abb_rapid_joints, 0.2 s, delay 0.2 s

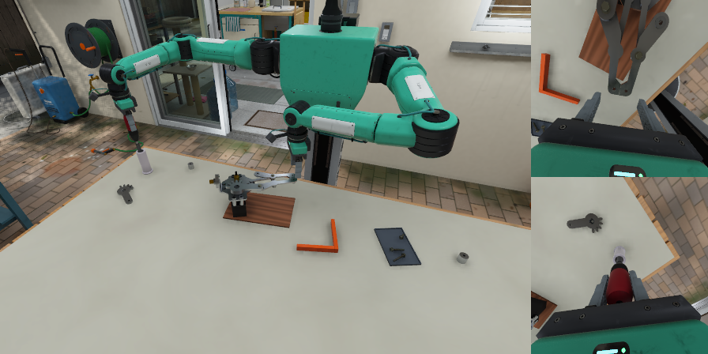R joints 83 97 -85 91 -89 87 -156, 415 -710 990, 1 0 -100, -50 -87 -1, 37. L joints 84 16 -98 121 -99 85 43, 382 -18 920, -1 1 -100, -88 -47 0, 68. Torso joints 647. Base. Camera 1177 195 1510, -73 -31 -61, -37 93 -3
T_ROB_R: MoveAbsJ [83.2,96.7,-84.9,90.8,-89.0,87.5,-156.0], vmax, fine, tool0;
T_ROB_R: g_MoveTo 36.6;
T_ROB_L: MoveAbsJ [84.3,16.3,-97.6,120.7,-99.2,85.2,43.1], vmax, fine, tool0;
T_ROB_L: g_MoveTo 68.4;
Set_torso [647.4];
Set_base [0.0,0.0,0.0];

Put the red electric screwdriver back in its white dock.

T_ROB_R: MoveAbsJ [79.0,96.1,-88.4,90.4,-88.7,79.9,-155.8], vmax, fine, tool0;
T_ROB_R: g_MoveTo 0.0;
T_ROB_L: MoveAbsJ [84.3,16.3,-97.7,120.8,-99.2,85.2,43.2], vmax, fine, tool0;
